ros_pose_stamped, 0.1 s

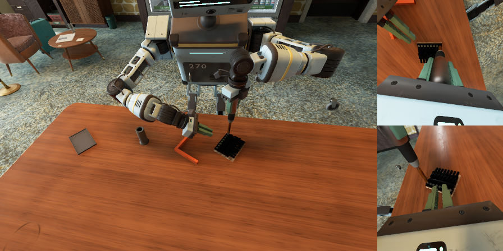R 488 26 102, -1 87 -50, 100 1 0, 11. L 428 119 200, 0 0 -100, -70 71 0, 34. Base. Camera 997 17 717, -66 -11 -74, -10 99 -5
right_pose: {position: {x: 0.4882, y: 0.0260, z: 0.1017}, orientation: {x: -0.608, y: -0.616, z: -0.351, w: 0.356}}
right_gripper: {position: 0.0111}
left_pose: {position: {x: 0.4283, y: 0.1186, z: 0.1999}, orientation: {x: 0.380, y: -0.925, z: 0.000, w: 0.000}}
left_gripper: {position: 0.0340}
base: {forward: 0.0000, left: 0.0000, turn_left: 0.000}

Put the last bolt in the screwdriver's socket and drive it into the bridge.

right_pose: {position: {x: 0.4882, y: 0.0260, z: 0.1016}, orientation: {x: -0.608, y: -0.616, z: -0.351, w: 0.356}}
left_pose: {position: {x: 0.4278, y: 0.1195, z: 0.1989}, orientation: {x: 0.303, y: -0.953, z: 0.000, w: 0.000}}
left_gripper: {position: 0.0000}
base: {forward: -0.0001, left: -0.0002, turn_left: 0.000}
